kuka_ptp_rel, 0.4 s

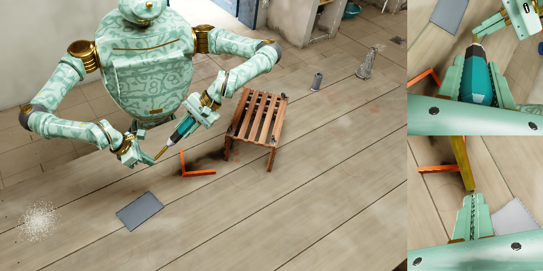R joints 90 41 -73 98 -101 83 -61, 539 -83 170, 0 59 -80, 100 0 0, 2. L joints 116 36 -90 93 -75 73 -13, 541 36 288, -1 -67 -75, -71 -52 47, 29. Torso joints 226. Base. Camera 1276 -119 1038, -66 21 -72, 29 96 1

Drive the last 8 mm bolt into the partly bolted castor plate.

R: GRIP(0.3)
L: PTP_REL {A1 -0.48, A2 -0.28, A3 -0.15, A4 0.08, A5 -0.21, A6 -0.67, A7 0.30}
L: GRIP(0.1)
